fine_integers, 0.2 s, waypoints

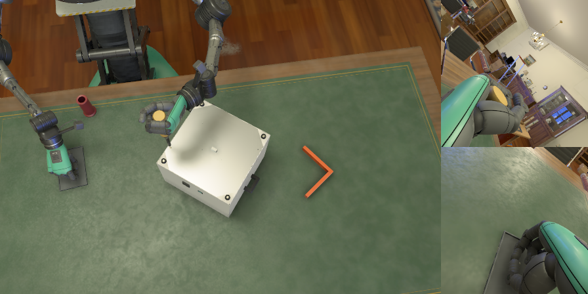R 621 -127 12, 0 10 -99, 100 -1 0, 0, tips 18 40 106, 20 53 108, 6 44 66, -10 42 58, -22 41 53. L 652 158 410, 0 -99 12, -100 -1 -9, 0, tips 36 -63 103, 20 -36 70, 5 -34 70, -9 -33 63, -22 -32 59. Base. Camera 1094 311 1296, -36 5 -93, 14 99 0
62058,-12731,1228,-21838,-21585,-1155,0,1819,4022,10610,1962,5303,10790,634,4425,6636,-1008,4236,5840,-2192,4102,5331,65158,15785,41047,10784,-11842,13277,0,3583,-6312,10255,1964,-3562,6996,530,-3441,6955,-921,-3302,6305,-2178,-3198,5937,0,0,0

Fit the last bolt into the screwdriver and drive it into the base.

61981,-12713,1384,-21741,-21676,-1146,0,1801,4260,10486,1995,5038,10644,636,4425,6648,-1058,4188,5768,-2117,4059,5286,65121,15776,41108,10817,-11888,13261,0,3461,-6522,10151,2068,-4369,5506,631,-4440,6055,-1017,-4199,5603,-2183,-3899,4934,0,1,0
